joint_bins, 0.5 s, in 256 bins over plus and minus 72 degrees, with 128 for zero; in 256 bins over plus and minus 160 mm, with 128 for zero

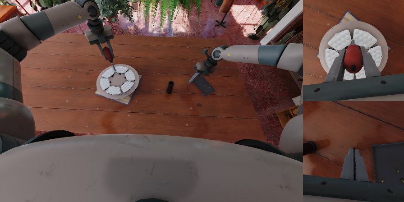R joints 82 46 -114 88 -78 51 22, 611 -271 47, -3 29 -96, 21 -93 -29, 2. L joints 80 44 -83 89 -97 90 -106, 662 299 203, 0 0 -100, 49 -87 0, 36. Torso joints 765. Base. Camera 117 2 708, 43 2 -90, 5 -100 0

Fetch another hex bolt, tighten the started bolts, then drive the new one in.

104 117 161 110 158 130 48 0 128 128 128 129 127 128 129 0 128 128 128 128
